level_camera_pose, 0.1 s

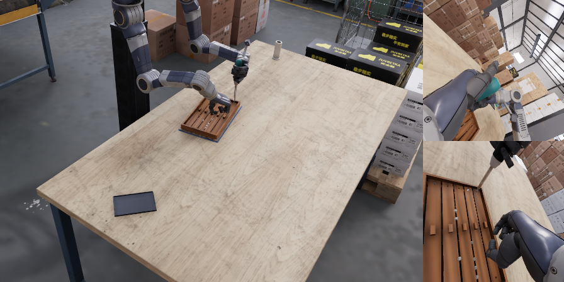R 106 1051 1518, 0 100 0, 88 0 47, 4, tips 18 33 106, 18 61 108, 6 44 75, -10 40 66, -21 39 60. L 147 883 1649, -75 -22 -62, -64 0 77, 0, tips 65 -96 78, 21 -42 87, 5 -34 77, -11 -31 70, -30 -51 77. Base. Camera 1115, 4 62 78, 100 -7 0
R527763630500600500588500547004t500500500i500500500m500500500r500500500l500500500 L537721662425478438436500577000t500500500i500500500m500500500r500500500l500500500 B500500500

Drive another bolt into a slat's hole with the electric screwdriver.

R527763629500600500588500547004i500499500l500500501 L537721662425479438436500577000t500501502i500500495m500498495r500500497l500499500
